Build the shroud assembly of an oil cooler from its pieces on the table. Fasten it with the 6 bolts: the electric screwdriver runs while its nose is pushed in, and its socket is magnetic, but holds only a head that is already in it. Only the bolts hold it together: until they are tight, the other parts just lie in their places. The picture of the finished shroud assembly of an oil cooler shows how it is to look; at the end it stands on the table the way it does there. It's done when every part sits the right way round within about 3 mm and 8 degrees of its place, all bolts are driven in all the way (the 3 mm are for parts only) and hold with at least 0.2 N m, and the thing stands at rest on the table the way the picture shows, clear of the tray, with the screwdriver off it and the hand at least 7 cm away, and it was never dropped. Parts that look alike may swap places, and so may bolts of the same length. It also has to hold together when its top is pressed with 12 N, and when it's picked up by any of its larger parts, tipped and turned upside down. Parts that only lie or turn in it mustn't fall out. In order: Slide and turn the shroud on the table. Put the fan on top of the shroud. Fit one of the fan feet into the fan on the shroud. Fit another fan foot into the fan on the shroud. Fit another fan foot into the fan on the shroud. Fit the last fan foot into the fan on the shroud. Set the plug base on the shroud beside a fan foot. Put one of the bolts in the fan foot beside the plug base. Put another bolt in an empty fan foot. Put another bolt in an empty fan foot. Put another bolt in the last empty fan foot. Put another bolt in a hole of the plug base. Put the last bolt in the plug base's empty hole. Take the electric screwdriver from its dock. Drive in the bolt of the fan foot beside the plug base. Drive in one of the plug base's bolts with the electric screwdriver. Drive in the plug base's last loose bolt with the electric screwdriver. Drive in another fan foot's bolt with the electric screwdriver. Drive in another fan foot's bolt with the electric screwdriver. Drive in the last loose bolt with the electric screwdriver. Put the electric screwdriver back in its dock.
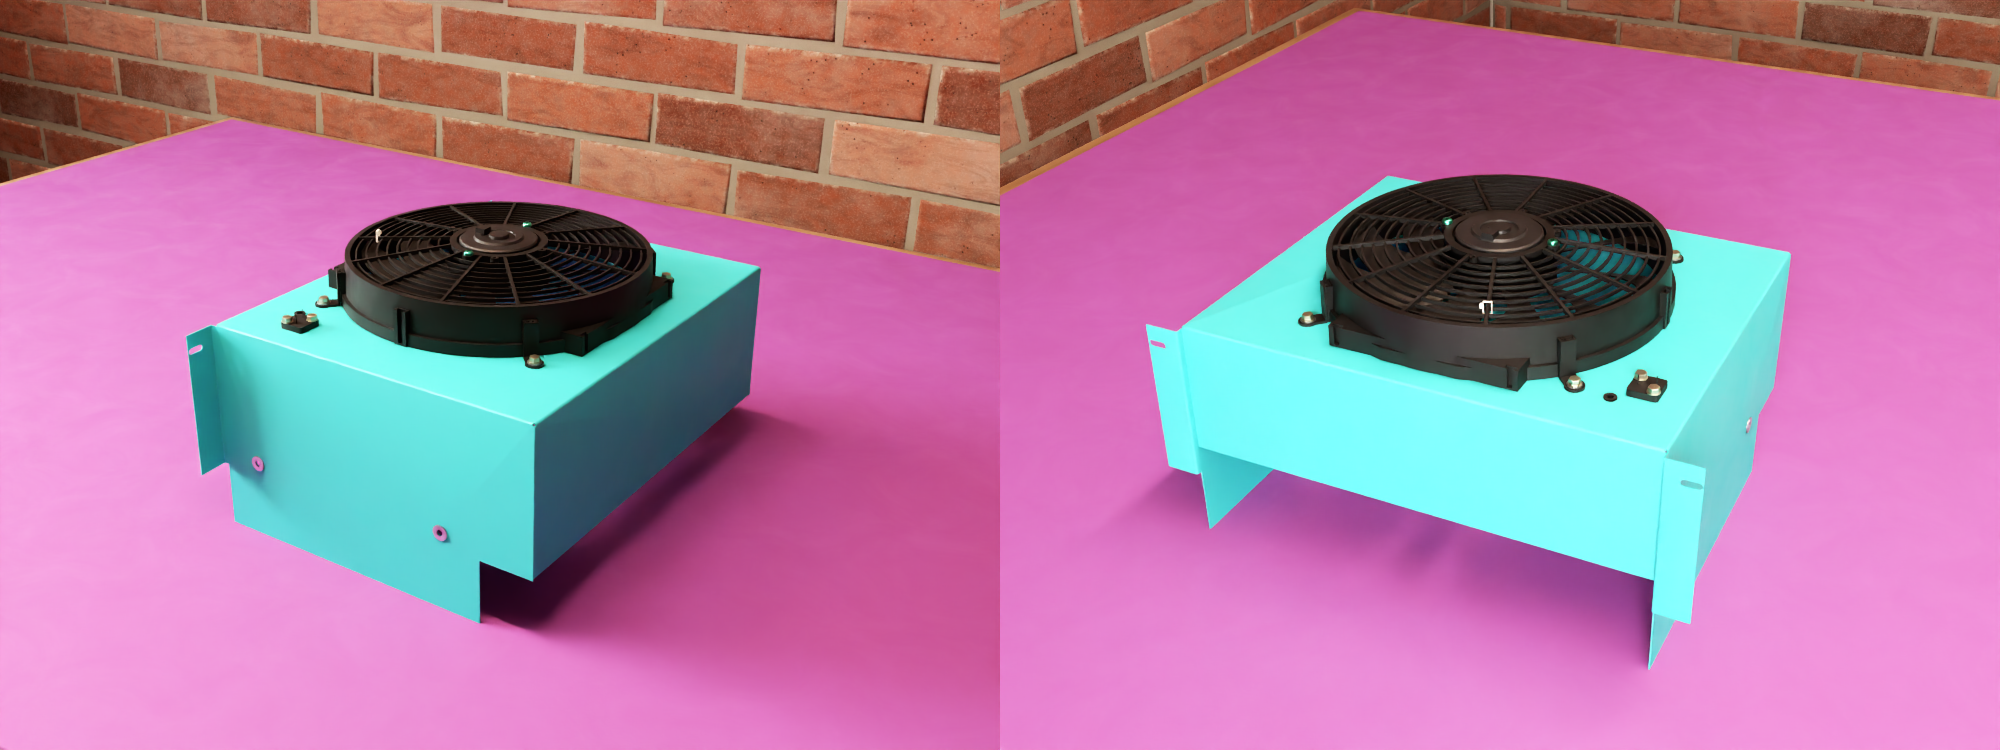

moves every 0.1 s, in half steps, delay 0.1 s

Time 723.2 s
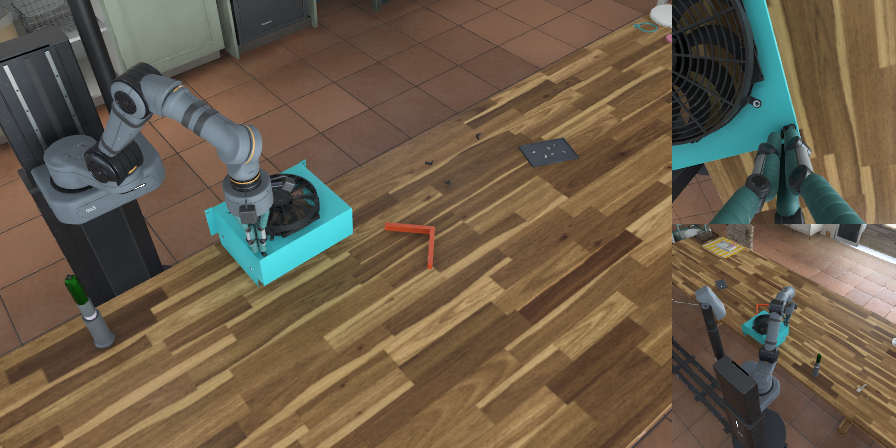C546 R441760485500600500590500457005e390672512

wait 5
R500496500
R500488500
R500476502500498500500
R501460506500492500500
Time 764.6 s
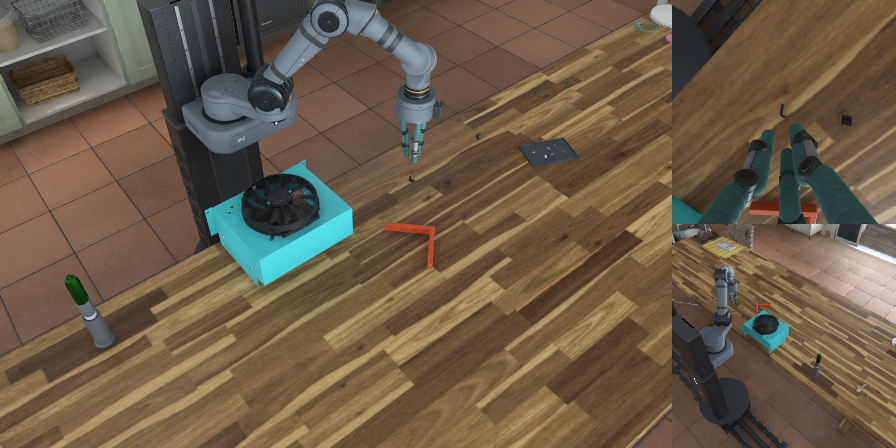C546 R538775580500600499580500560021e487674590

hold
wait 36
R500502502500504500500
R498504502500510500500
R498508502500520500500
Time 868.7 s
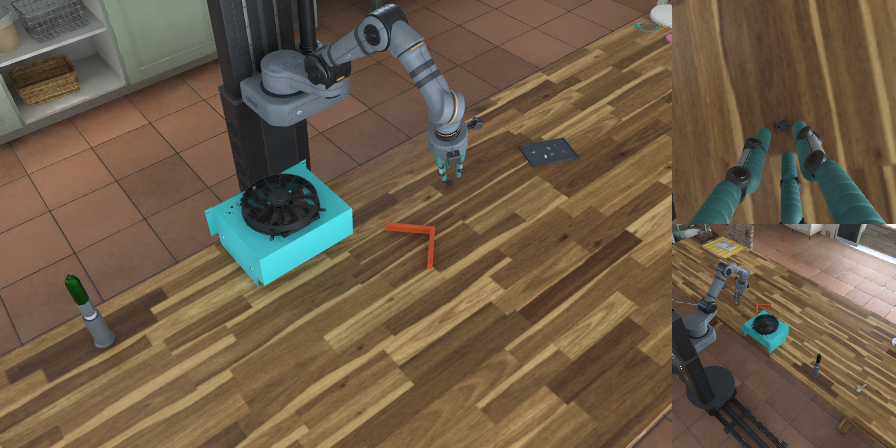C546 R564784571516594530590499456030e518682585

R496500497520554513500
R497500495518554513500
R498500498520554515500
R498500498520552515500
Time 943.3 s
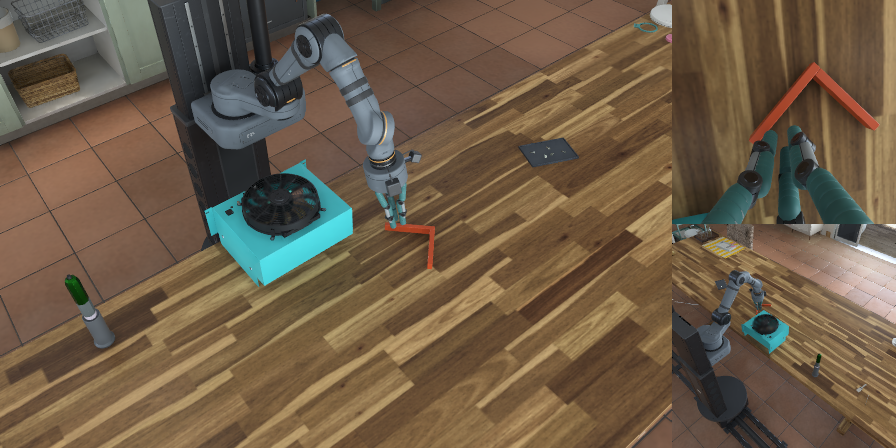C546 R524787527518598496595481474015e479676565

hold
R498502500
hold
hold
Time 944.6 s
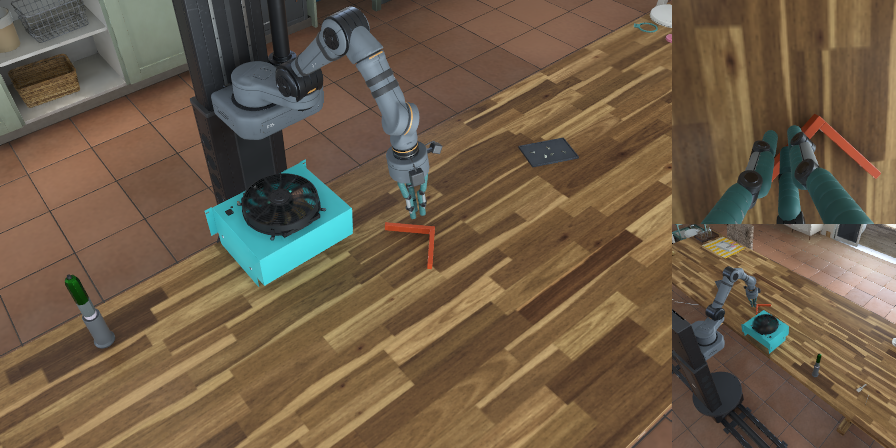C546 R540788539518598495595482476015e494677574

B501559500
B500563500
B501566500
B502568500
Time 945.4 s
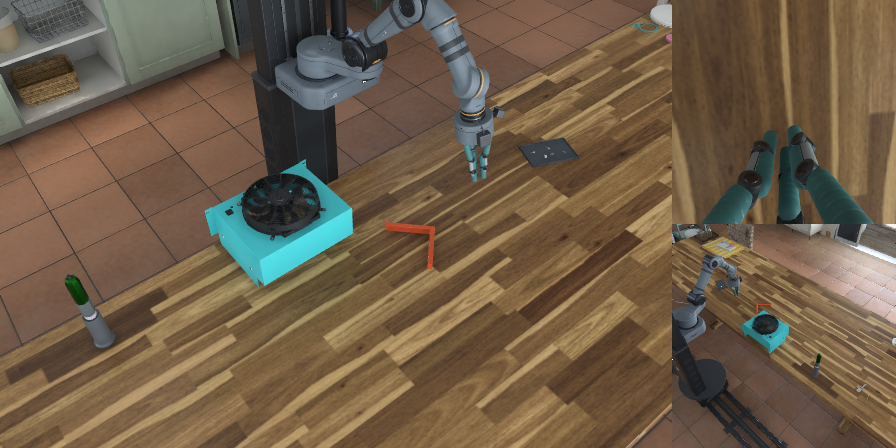C546 R586788574518598495595482476015e540677608

B501565500
B501562500
B501557500
B501552500
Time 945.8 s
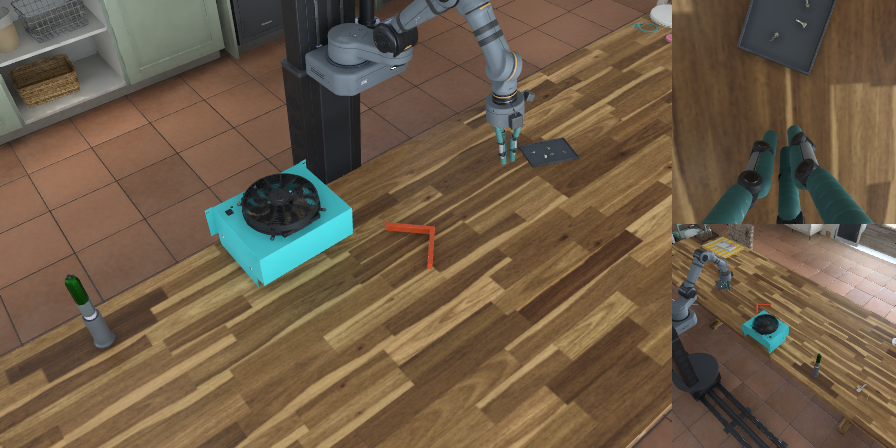C546 R609788590517598495595482476015e563677625

B500546500
B501540500
B501533501
B500525501
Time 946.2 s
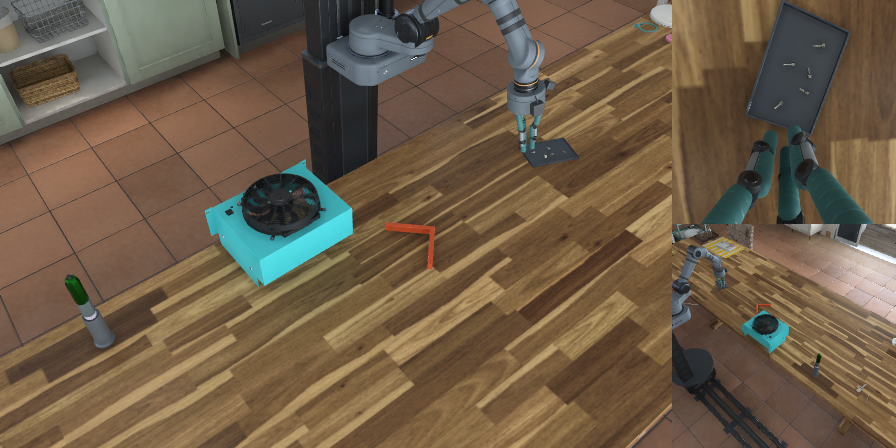C546 R625788602517598495595482476015e580677638

B500517500
B500509500
hold
hold
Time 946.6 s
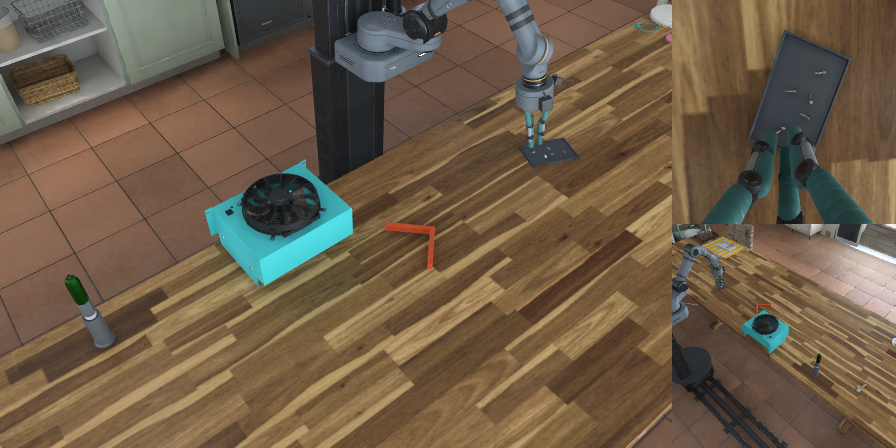C546 R630788606517598495595482476015e587677643

hold
hold
hold
hold
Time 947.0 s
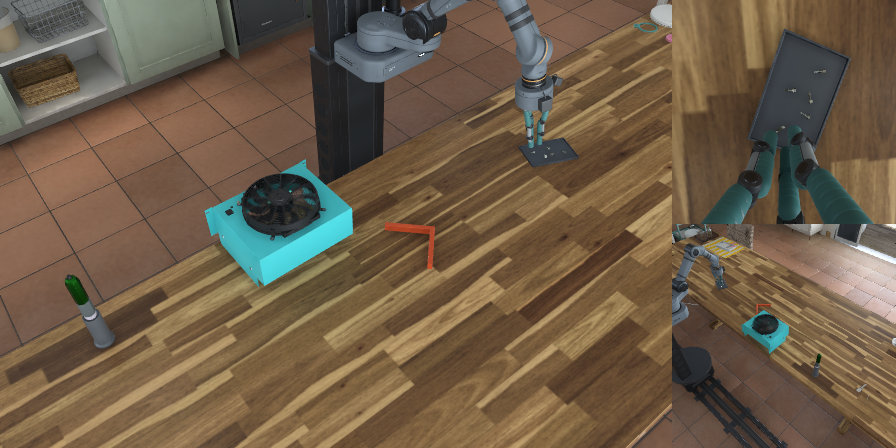C546 R630788606518598495595482476015e586677643

hold
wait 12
R504508499500502500500
R511518498500504500500
R517526497500504500500
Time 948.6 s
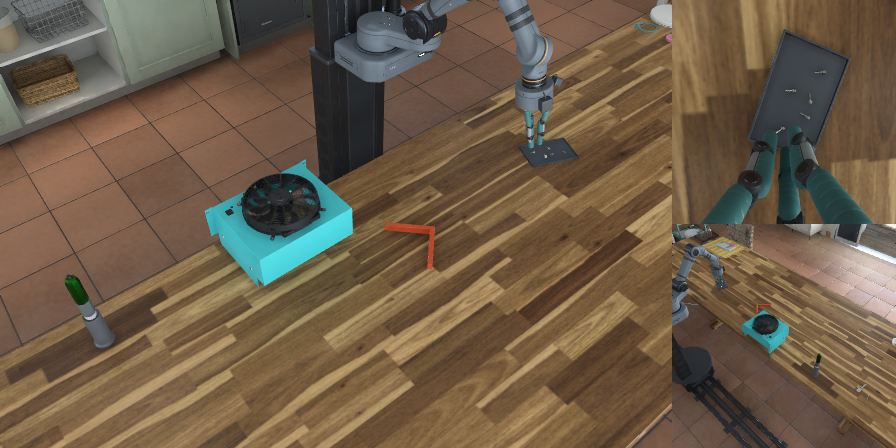C546 R630788606518598495595482476015e587678642

R516532499500504500500
R510528500
R504518499
hold
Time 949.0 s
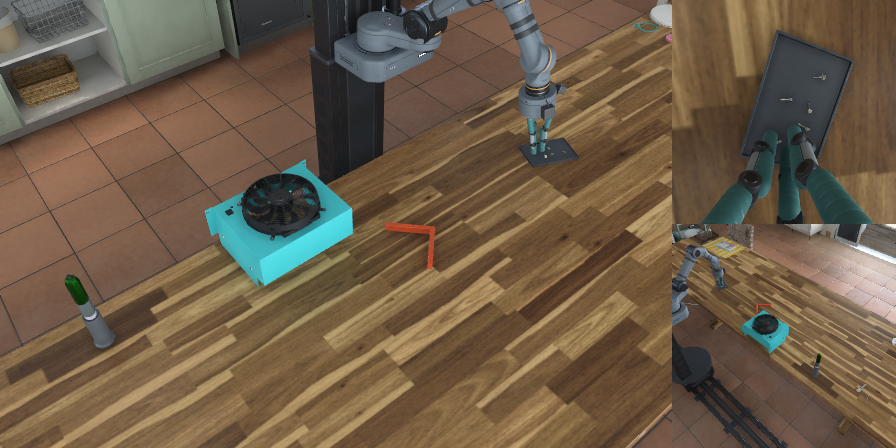C546 R633795605517598495595482473015e591682641

hold
R500500502
hold
R500500500
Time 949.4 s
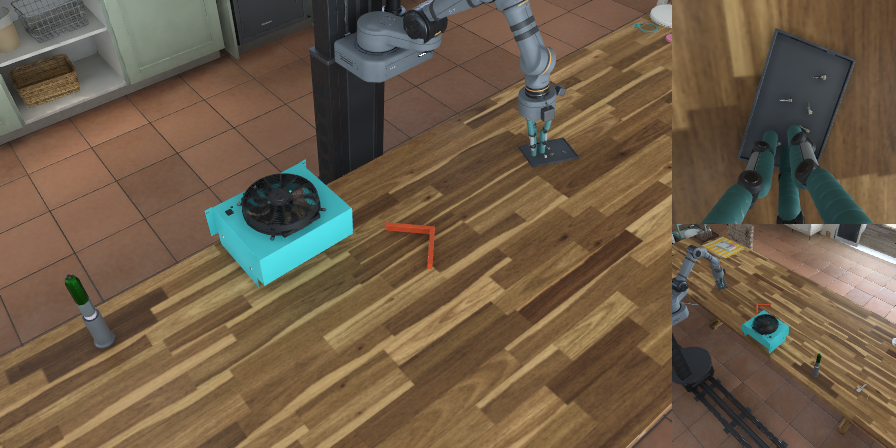C546 R634796605517598495595482473015e591683640

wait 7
R500502500
hold
R500502500
R500504500
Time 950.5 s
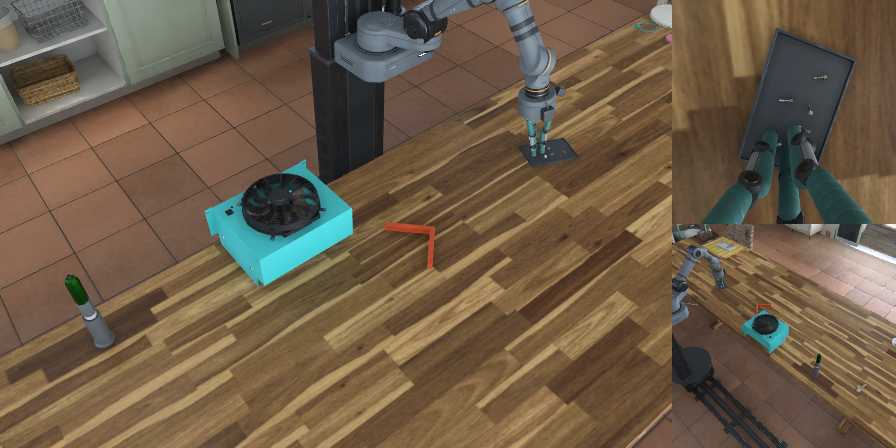C546 R634796605517598495595482473015e591683640

hold
R500504500
R500500500
hold
hold
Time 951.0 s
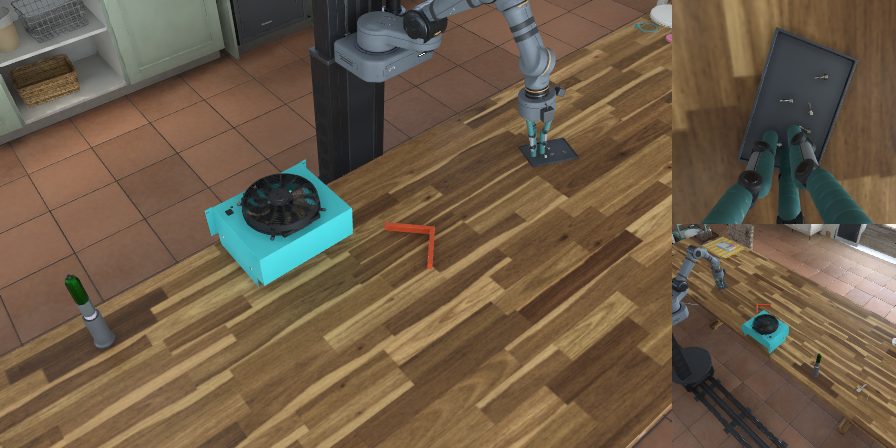C546 R634796605517598495595482473015e591683640

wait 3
R500500500500500500491
hold
R500502500
hold
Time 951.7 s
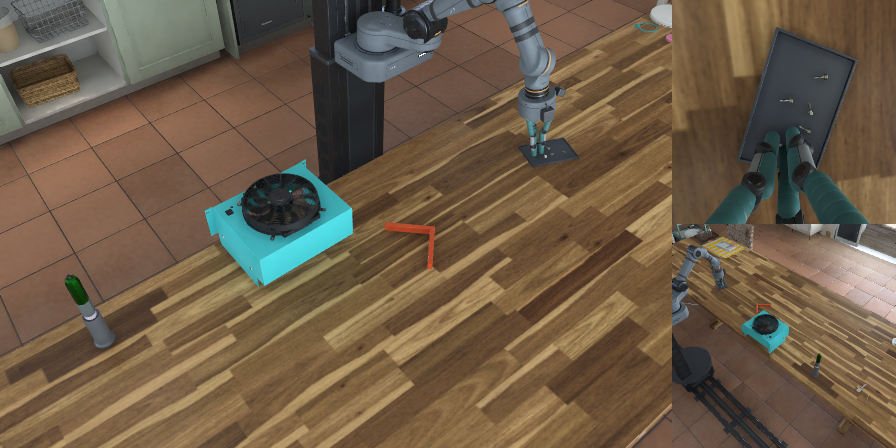C546 R634796605517598495595482473010e591683640

hold
hold
hold
hold
hold
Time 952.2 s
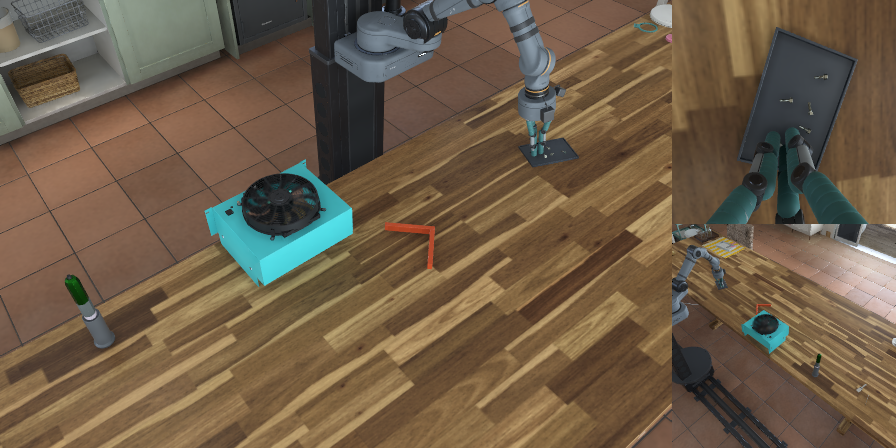C546 R634796605517598495595482473009e591683640

hold
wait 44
R500500500
R500498500
R500494500
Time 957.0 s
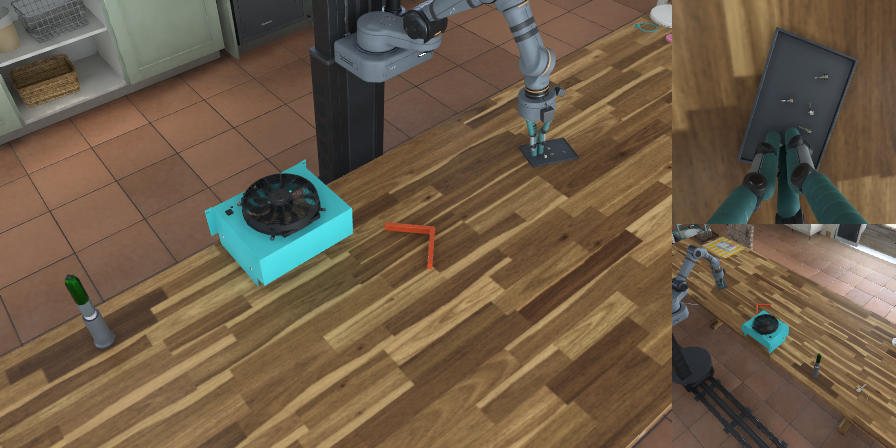C546 R634796605517598495595482473009e591683640

R500488500
R500482500
R502482498
R502486500
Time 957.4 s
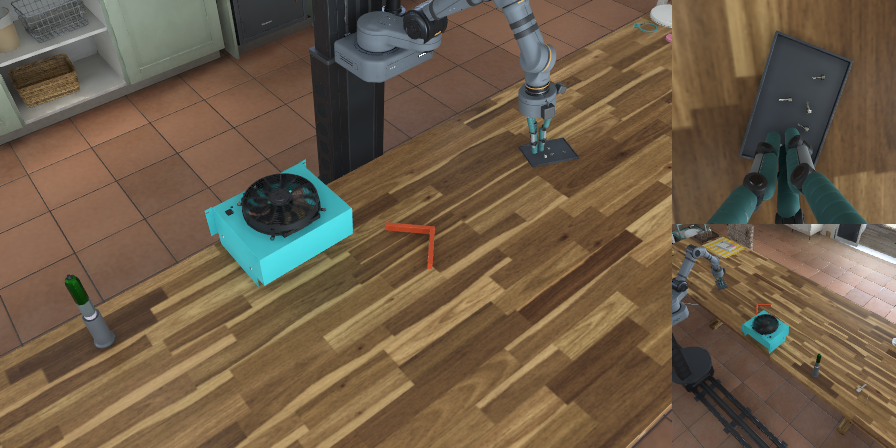C546 R634793605517598495595482473008e590682641

R500492500
hold
hold
hold
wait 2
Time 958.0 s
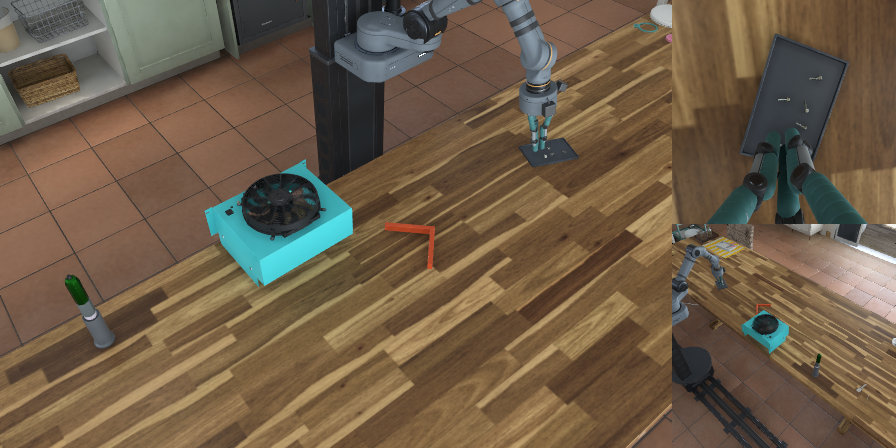C546 R634792605517598495595482473008e590681641

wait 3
R500492500
R496482499
R485478493499492504500
R472480489498482510500
R462482483499468516500
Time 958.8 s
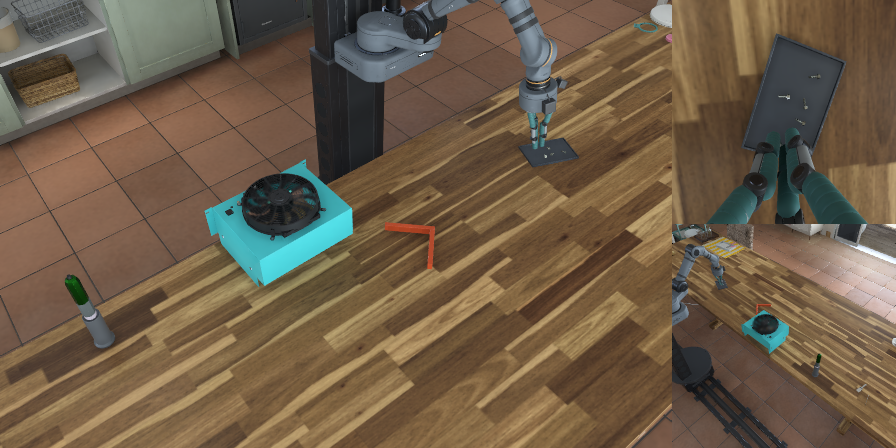C546 R632789605516599495595483476008e588679642

R456482482498456522500
R451484477497450526500
R447484476497448528500
R444484474497450528500
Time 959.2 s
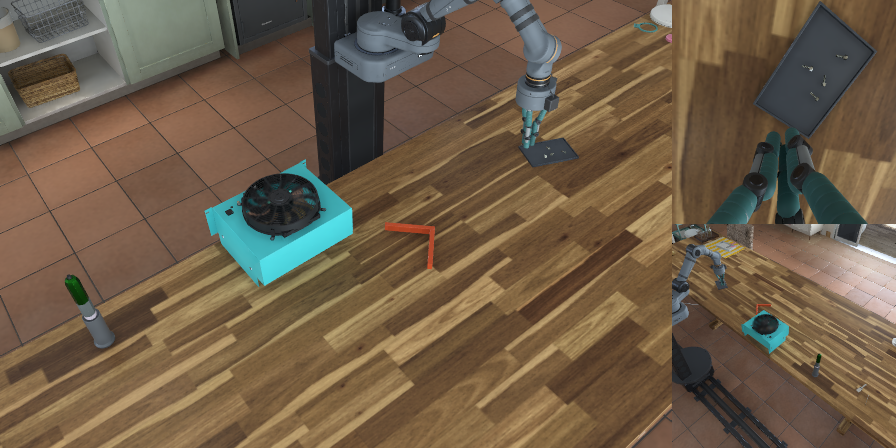C546 R623785601503600496600497506008e587679640

R444482474497450526500
R444480474497450526500
R446480472497450526500
R446482474503450527500
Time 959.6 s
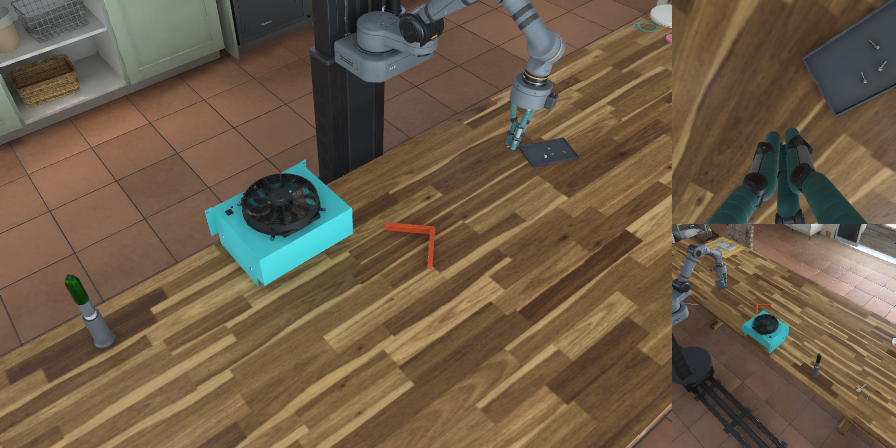C546 R610781595485599491589517543008e586679638

R445482476509452530500
R443482476513454531500
R443482476517454529500
R441482475517454529500
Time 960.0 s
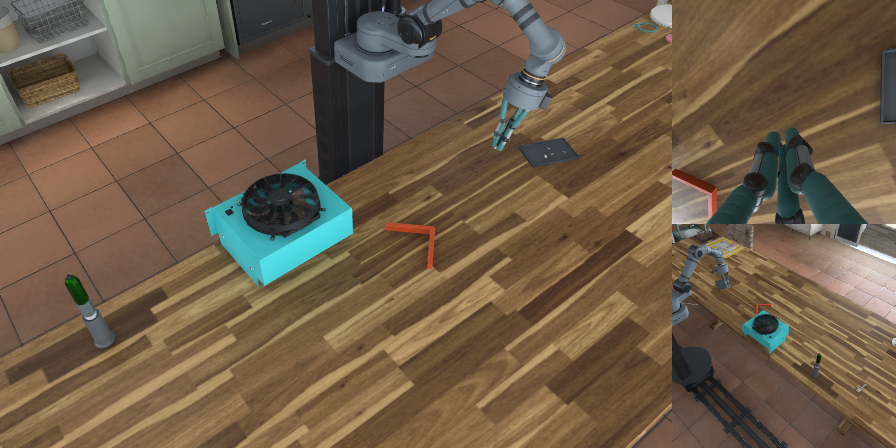C546 R598776589469594488562530573008e585680636

R441484475517454531500
R443484476517454531500
R443482476517456531500
R441480475519456530500
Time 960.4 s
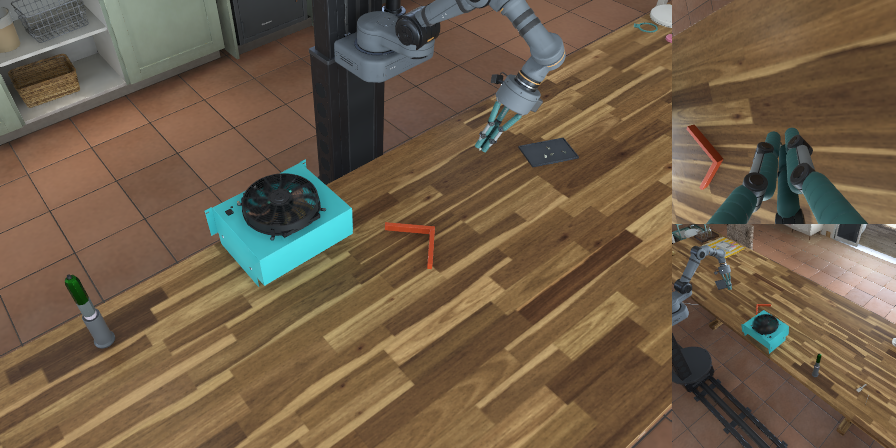C546 R585772584453587486526528592008e584682632

R443478478521456530500
R443478476525460531500
R445478476531466532500
R445478476535468533500
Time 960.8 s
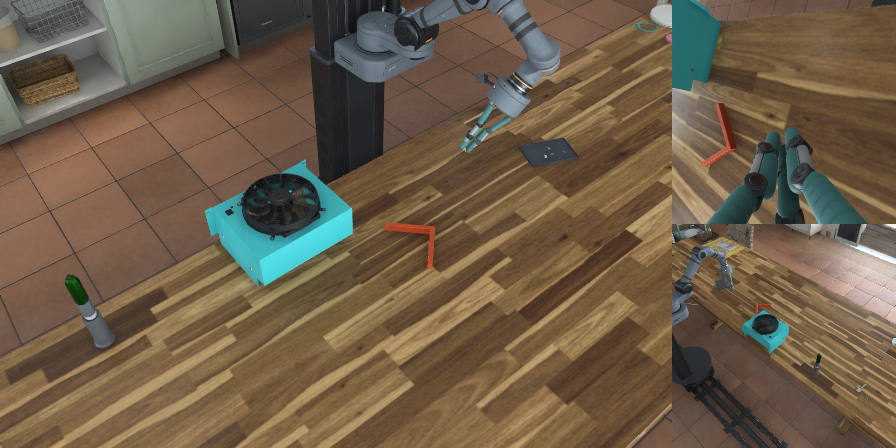C546 R573768578439578482489514598008e583683630

R445480476535468533500
R444478474533466534500
R444478474533466534500
R446480474533466532500
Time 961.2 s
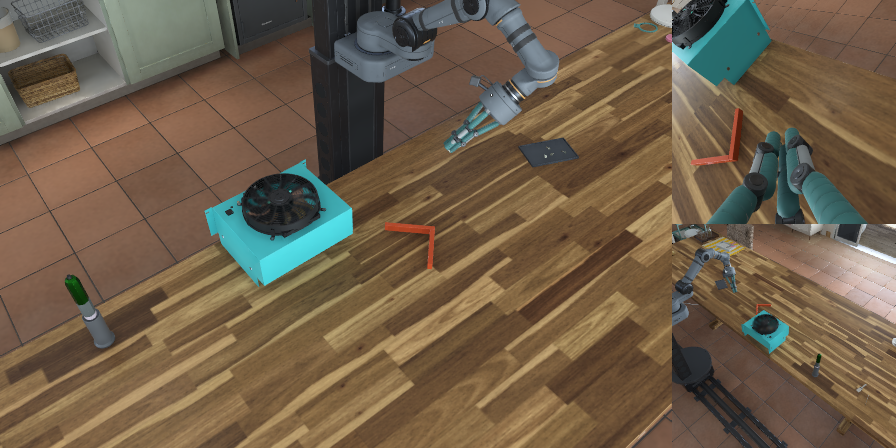C546 R560763573426565484465483592008e582687625

R446482474535468533500
R445480476537472533500
R447478476539476531500
R447478476541480532500
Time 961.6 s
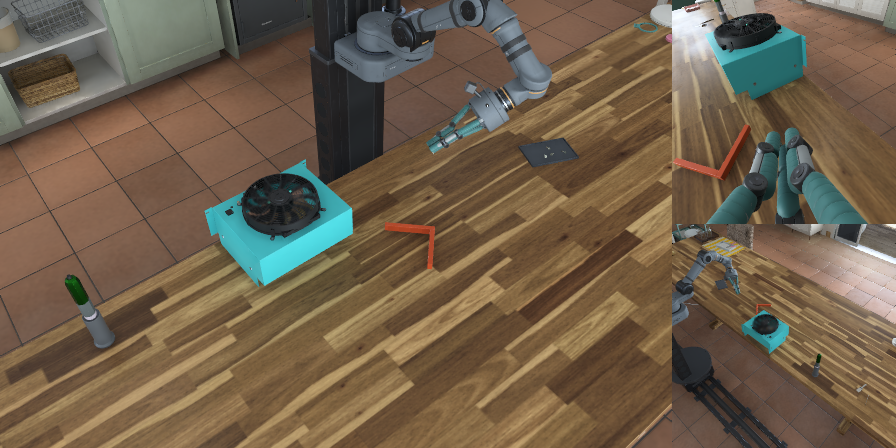C546 R548758567416551480453450573008e580689621

R447478478543484532500
R445478478545486534500
R443480476545486534500
R441480475545484532500
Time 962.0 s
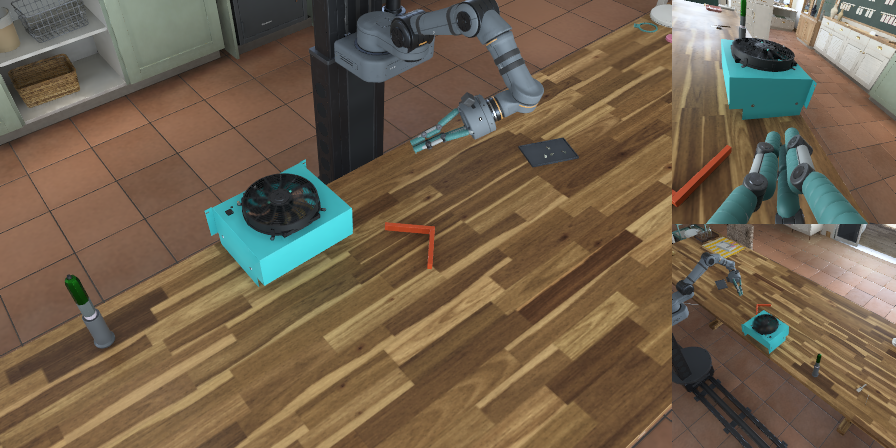C546 R537753562408535483461420545008e578694615

R443478476543484532500
R451478479539486529500
R458482482534490526500
R470488487525492519500
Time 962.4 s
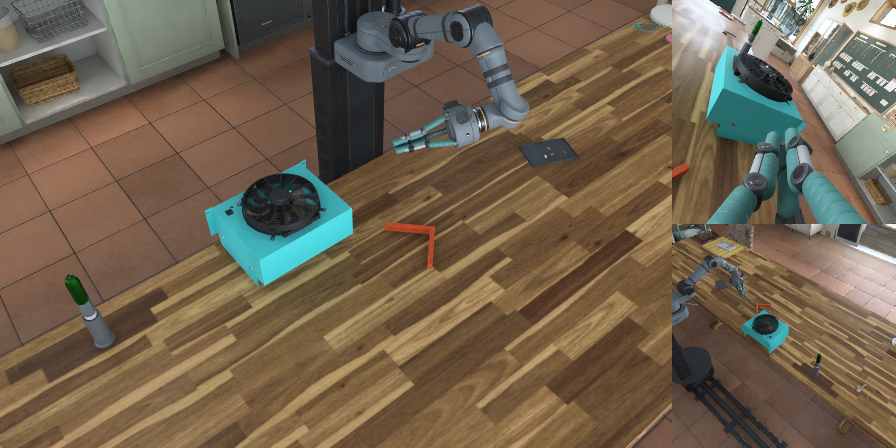C546 R525749557404519481479403512008e573698610

R483492491516494513500
R493496495
R498500498502500502500
R500500500
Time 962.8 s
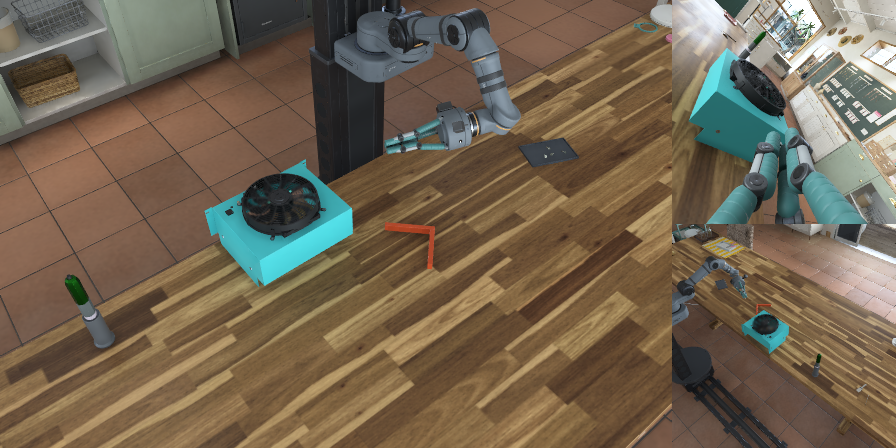C546 R520747554403511479489401498008e572699608

hold
hold
hold
B500499500
B500497500
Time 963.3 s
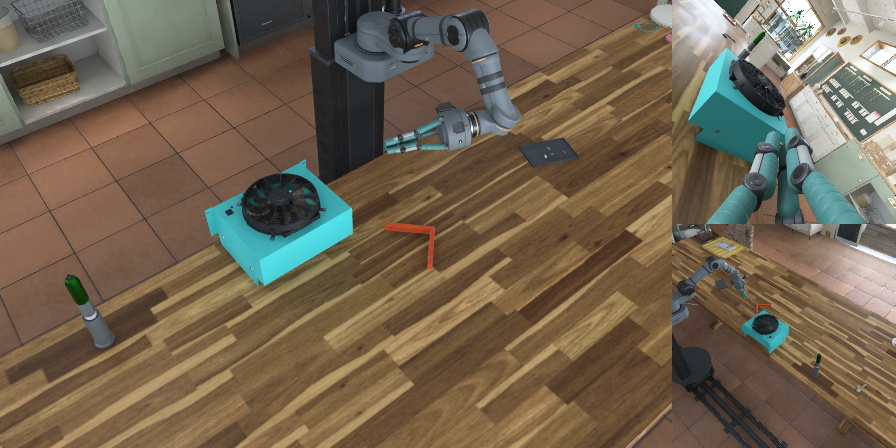C546 R520747554403511479490401498008e572699608

B500496500
B500495500
B500494500
B500493500
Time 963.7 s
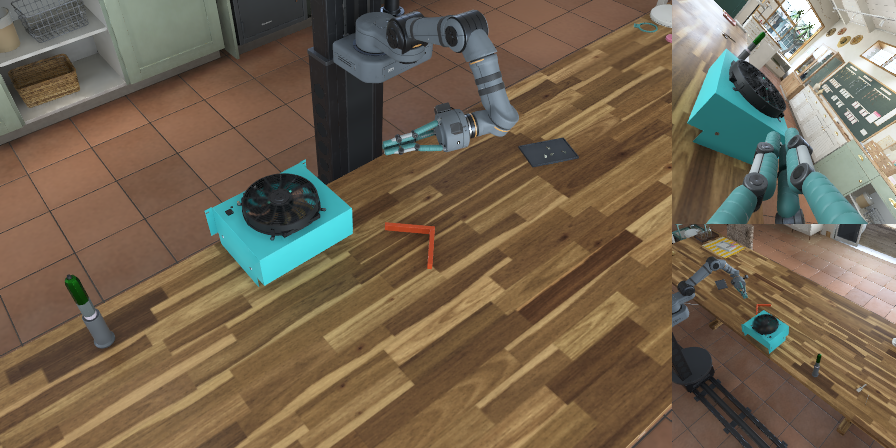C546 R519747553403511479489401498008e570699607

B500492500
B500492500
B500491500
B500490500
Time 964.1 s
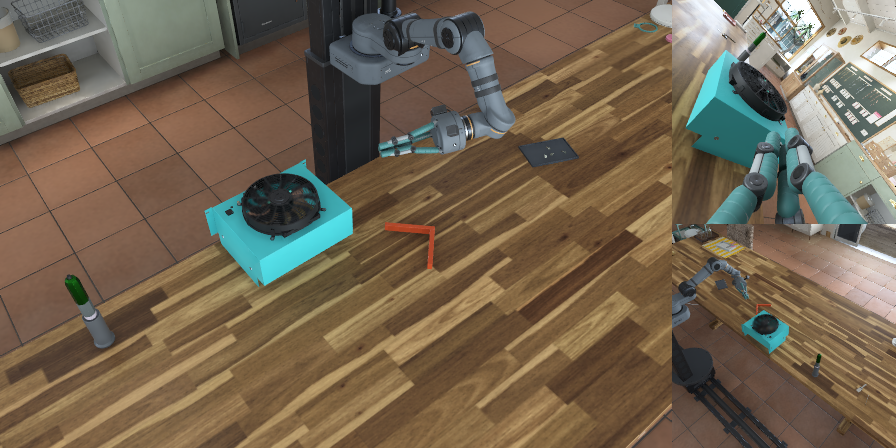C546 R516747551403511479489401498008e568699605

B500490500
B499490500
B499490500
B500490500
